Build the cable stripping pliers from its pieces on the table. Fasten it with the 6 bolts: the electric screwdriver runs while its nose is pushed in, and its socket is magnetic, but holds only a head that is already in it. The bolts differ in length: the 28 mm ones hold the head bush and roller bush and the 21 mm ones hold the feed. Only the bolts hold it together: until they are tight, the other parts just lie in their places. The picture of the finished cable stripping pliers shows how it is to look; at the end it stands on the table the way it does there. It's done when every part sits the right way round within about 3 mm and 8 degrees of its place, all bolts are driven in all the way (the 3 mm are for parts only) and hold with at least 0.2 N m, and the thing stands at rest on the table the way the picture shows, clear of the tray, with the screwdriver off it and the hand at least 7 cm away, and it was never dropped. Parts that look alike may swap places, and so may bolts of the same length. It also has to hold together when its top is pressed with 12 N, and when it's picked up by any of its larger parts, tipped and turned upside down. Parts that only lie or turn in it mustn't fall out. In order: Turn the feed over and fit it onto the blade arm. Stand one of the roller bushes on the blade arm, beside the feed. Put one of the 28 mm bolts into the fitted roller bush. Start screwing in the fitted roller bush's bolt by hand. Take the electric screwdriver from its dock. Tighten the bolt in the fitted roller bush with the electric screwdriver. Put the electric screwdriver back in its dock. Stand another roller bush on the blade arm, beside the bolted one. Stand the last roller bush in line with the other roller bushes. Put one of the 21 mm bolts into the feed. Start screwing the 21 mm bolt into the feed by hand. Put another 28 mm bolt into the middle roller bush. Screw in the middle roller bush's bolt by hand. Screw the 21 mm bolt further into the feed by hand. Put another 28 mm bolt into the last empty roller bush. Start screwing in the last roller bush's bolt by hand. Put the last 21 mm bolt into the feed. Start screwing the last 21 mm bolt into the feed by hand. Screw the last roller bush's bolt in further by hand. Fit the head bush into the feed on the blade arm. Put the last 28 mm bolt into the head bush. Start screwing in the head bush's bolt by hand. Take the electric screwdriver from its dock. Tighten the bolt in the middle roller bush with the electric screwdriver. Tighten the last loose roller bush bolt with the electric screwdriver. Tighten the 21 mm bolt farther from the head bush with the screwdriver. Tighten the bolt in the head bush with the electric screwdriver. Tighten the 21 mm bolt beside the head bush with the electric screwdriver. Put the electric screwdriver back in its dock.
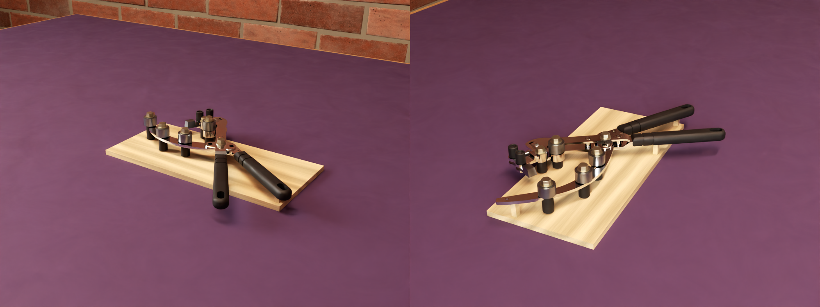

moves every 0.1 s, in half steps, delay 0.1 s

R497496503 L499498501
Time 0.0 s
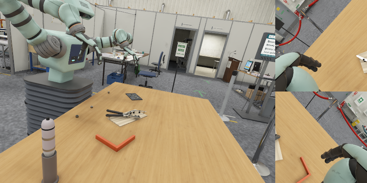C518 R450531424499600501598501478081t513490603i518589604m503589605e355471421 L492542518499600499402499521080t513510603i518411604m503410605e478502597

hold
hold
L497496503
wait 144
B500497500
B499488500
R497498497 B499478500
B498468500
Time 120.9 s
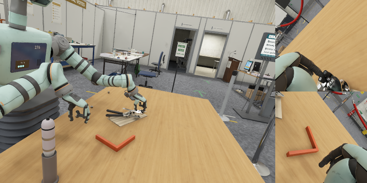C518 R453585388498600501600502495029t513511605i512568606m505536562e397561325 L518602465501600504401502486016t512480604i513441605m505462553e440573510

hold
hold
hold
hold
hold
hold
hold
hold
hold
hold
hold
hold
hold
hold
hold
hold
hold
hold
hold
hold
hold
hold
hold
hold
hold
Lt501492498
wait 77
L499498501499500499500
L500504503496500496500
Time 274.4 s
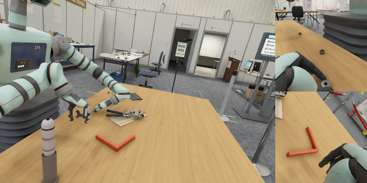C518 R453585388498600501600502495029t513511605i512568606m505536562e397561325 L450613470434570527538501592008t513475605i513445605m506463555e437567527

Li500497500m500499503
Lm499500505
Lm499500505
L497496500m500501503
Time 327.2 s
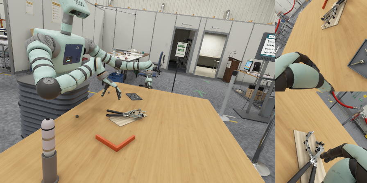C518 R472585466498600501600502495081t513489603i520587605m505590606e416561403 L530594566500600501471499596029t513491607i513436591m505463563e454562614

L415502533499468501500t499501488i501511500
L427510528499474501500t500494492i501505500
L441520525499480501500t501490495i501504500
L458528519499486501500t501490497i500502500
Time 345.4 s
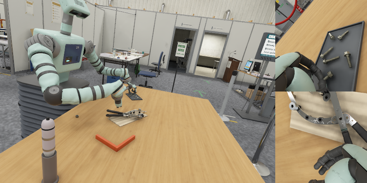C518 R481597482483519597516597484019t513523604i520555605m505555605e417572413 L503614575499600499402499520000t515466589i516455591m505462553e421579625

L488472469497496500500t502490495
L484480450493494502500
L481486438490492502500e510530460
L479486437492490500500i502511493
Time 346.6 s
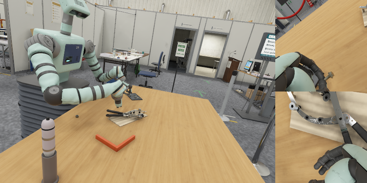C518 R481597482483519597516597484019t513523604i520555605m505555605e417572413 L492606536499598482400500501000t515466590i517455591m505462553e425595596

L475490436492490500500
L475490436492490500500e498512441
L476490434490492499500
R499498501 L479488434490492499500e502504448
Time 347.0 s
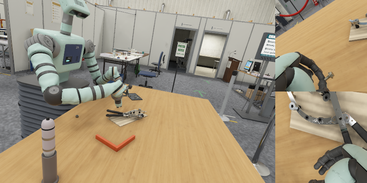C518 R481597482483519597516597484019t513523604i520555605m505555605e417572413 L487605521501597475400499494000t515466590i517455591m505462553e424598583

R497498509 L479488434490490499500t503490495e517498458
R495498517 L476488434491490497500e529492469
R495500523 L478490441493492499500e530490473
R494504527 L480492451493494499500e525490476
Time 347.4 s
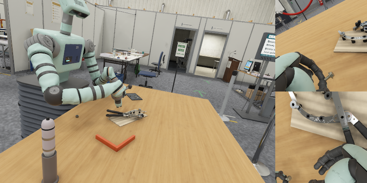C518 R481597485483519597516597484019t513523604i520555605m505555605e418573414 L482603506504595469401500486000t515466590i517455591m505462553e429597575

R493504529 L483492468493496499500e519492488
R492502523 L491494486e518492498
R496500516 L497498497499500501500e517492505
R497498509 Le516490506
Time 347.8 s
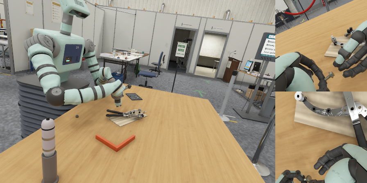C518 R480598490483519597516597484019t513523604i520555605m505555605e418574416 L480602500506594466401500484000t515466590i517455591m505462553e432596574

hold
R497498503
hold
hold
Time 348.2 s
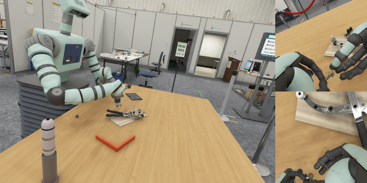C518 R479599490483519597516597484019t513523604i520555605m505555605e418574417 L480602500505594466401499484000t516466590i517455591m505462553e433595574

R500496500
hold
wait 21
Li501511492
hold
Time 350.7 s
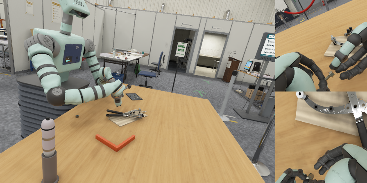C518 R480599490483519597516597484019t513523604i520555605m505555605e418574417 L480602500505594466401499484000t516466590i517455591m505462553e433595574

hold
hold
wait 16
R499498504
R499498507497500500500 Li502511492
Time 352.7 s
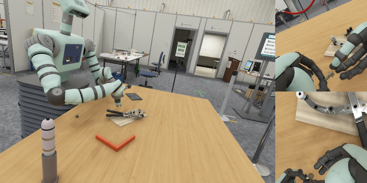C518 R480599491483519597516597484019t513523604i520555605m505555605e418574417 L480602500505594466401499484000t516466590i517455591m505462553e433595574

R498498511497498500500
R498498517497496500500
R498498520
R496498516497498500500
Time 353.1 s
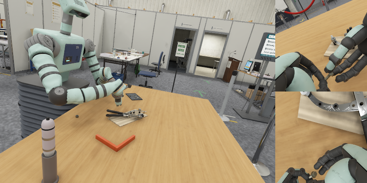C518 R480599494481521596516597482019t513523604i520555605m505555605e420574419 L480602500505594466401499484000t516466590i516455591m505462553e433595574

R496498510
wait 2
Rt500502500i500499500m500498500
Rt500505500i500496500m500495500
hold
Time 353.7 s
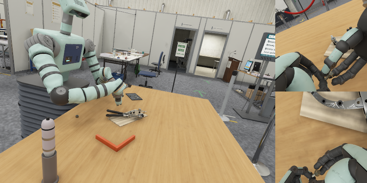C518 R479599495480521596516597482018t513524604i520555605m505554605e421574419 L480602500505594466401499484000t516466590i516455591m505462553e433595574

Rt500504500i500496500m500495500
Rt500504500i500496500m500495500
Rt500504500i500495500
Rt500501500i500499500m500499500
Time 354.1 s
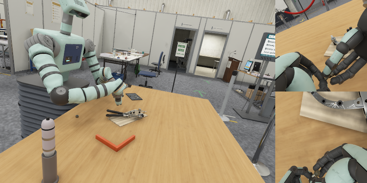C518 R479599495480521596516597482008t513529604i520551605m505548605e421574419 L480602500505594465401499484000t516466590i516455591m505462553e433595574

Rt500501499i499499499m500500499
Rt500503499i499498499m500498499 Lt502491495
Rt500504499i499496499m500497499
hold
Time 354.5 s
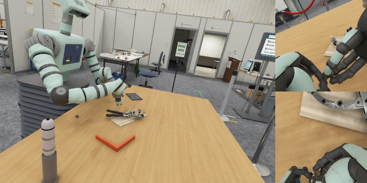C518 R479599495480521596516597482005t513531604i520550605m505547605e421574419 L480602500505594465401499484000t516466590i516455591m505462553e433595574

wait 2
Lt501491495
Lt500494497i501507495
Lt500499499i500502499
Lt500501500i500499500
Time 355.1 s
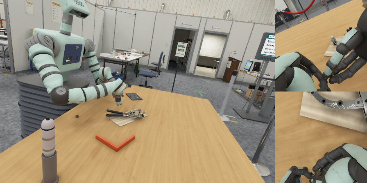C518 R479599495480521596516597482003t513532604i520549605m505545604e421574419 L480602500505594465401499484000t517466590i516455591m505462553e433595574

Lt500502500i500498500
hold
hold
Li500499500m500500501
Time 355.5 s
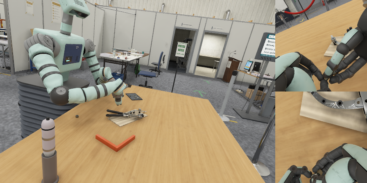C518 R479599495480521596516597482000t513533604i520547605m505545604e421574419 L480602500505594466401499484000t517468590i516453591m505462553e433595574

hold
Lt499501500i500499500m500501504
Lm500500505
Lt498505500i499496500m500500505
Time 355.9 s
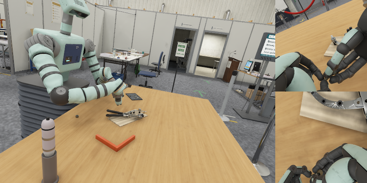C518 R479599495480521596516597482000t513533604i520547605m505545604e421574419 L480602500505594466401499484000t516468590i516452591m505463555e433595574

Lt499506500i499494500m500500505
Lm500500502
Lm500500502
Lm500500502
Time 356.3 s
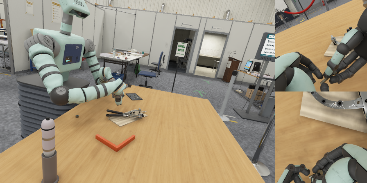C518 R479599495480521596516597482000t513533604i520547605m505545604e421574419 L480602500505594466401499484007t515474590i515447591m505463560e433595574

L499494501
L499488504
L496478510
L495468517e503500500
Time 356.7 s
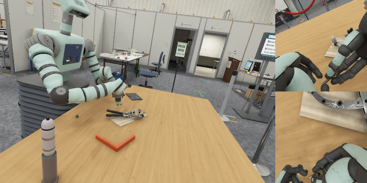C518 R479599495480521596516597482000t513533604i520547605m505545604e421574419 L480600501505594465401499484007t515474590i515446591m505463562e432595574

L497460521e513494504
L495462520e514492502
L496472513
L497484506
